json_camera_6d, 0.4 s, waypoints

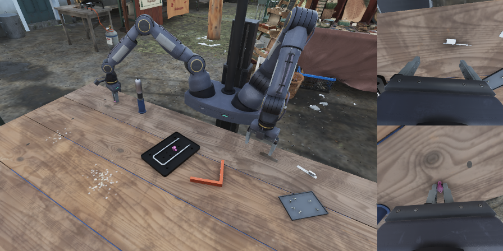R -463 -166 1304, -2 78 63, -66 -48 58, 15. L 316 95 920, -3 78 63, 77 42 -48, 102. Base. Camera 1474, 2 -78 -63
{"right": {"position": [-0.463, -0.166, 1.304], "rotation": [-0.753, 0.400, -0.522, -0.658, -0.484, 0.577], "gripper": 0.015}, "left": {"position": [0.316, 0.095, 0.920], "rotation": [0.636, -0.472, 0.611, 0.771, 0.416, -0.482], "gripper": 0.102}, "base": [0.000, 0.000, 0.000]}

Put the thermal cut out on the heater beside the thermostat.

{"right": {"position": [-0.463, -0.166, 1.304], "rotation": [-0.753, 0.399, -0.524, -0.658, -0.485, 0.576], "gripper": 0.000}, "left": {"position": [0.375, 0.117, 0.931], "rotation": [0.629, -0.476, 0.615, 0.777, 0.411, -0.477], "gripper": 0.102}, "base": [0.000, 0.000, 0.000]}
